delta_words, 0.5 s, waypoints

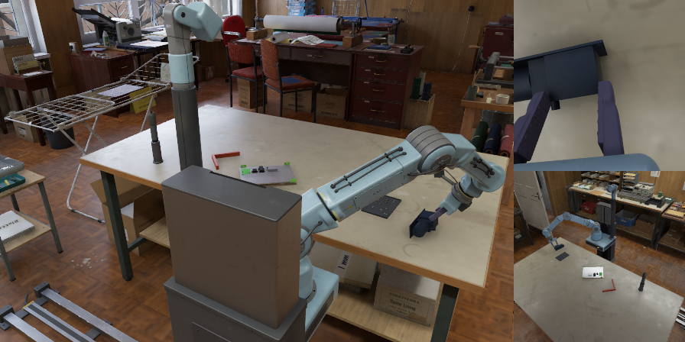R 582 721 1148, -42 84 35, 64 0 77, 49. Base. Camera 1543, -1 44 90, 100 2 0

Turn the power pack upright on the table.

R left 30 up 17 away 25 tipnear 21 tipright 24 close 14
